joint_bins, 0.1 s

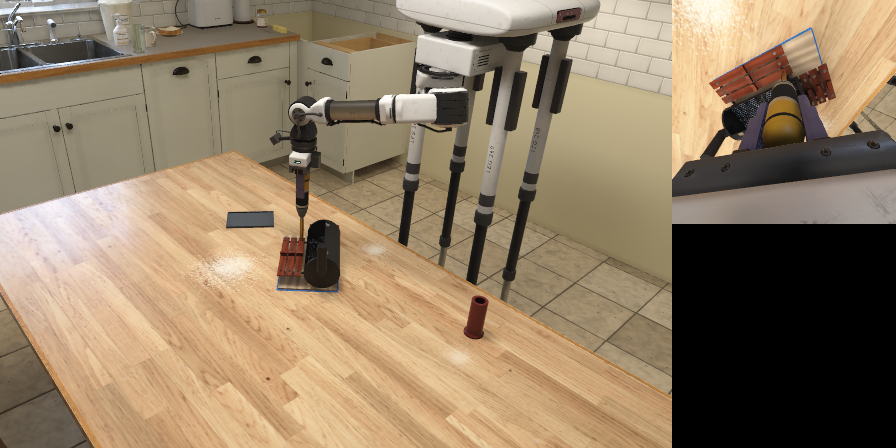R joints -48 106 94 112 77 80 -8, 695 -68 203, 1 0 -100, -82 -58 -1, 36. Torso joints 663. Base. Camera 1571 998 891, -60 -63 -50, -74 67 4

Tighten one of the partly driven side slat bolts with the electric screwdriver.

128 128 128 128 128 128 128 0 128 128 128 128
